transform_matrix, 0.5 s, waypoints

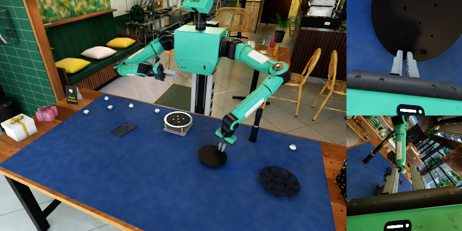R 471 -15 396, -1 100 0, 50 1 87, 26. L 590 335 40, -4 -13 -99, -28 -95 14, 8. Base. Camera 1598 478 915, -76 -34 -55, -40 91 0
right matrix: -0.866 0.500 -0.013 0.471 -0.009 0.009 1.000 -0.015 0.500 0.866 -0.003 0.396; gripper: 0.026
left matrix: 0.960 -0.278 -0.040 0.590 -0.280 -0.951 -0.132 0.335 -0.001 0.138 -0.990 0.040; gripper: 0.008
base: 0.000 0.000 0.000

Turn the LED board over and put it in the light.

right matrix: -0.866 0.499 -0.012 0.470 -0.009 0.009 1.000 -0.015 0.499 0.866 -0.003 0.396
left matrix: 1.000 0.006 -0.031 0.528 -0.013 -0.807 -0.590 0.297 -0.029 0.591 -0.807 0.192; gripper: 0.000
